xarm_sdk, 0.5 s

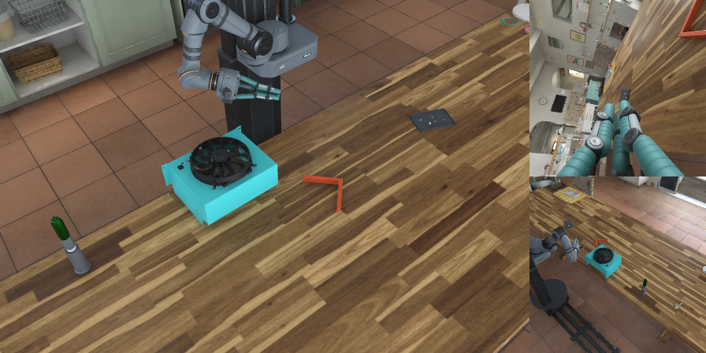R 372 -216 218, 69 70 -19, 55 -68 -49, 9. Base. Camera 1429 -1017 1205, -57 39 -72, 60 80 -4
arm.set_servo_cartesian([371.9, -216.2, 217.6, -111.4, -58.2, -26.4])
arm.set_gripper_position(60)
base.move(0.0, 0.0, 0.0)

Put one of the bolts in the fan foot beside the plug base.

arm.set_servo_cartesian([372.2, -216.6, 217.4, -111.3, -58.2, -26.4])
arm.set_gripper_position(37)
base.move(-0.7, -151.3, 0.1)
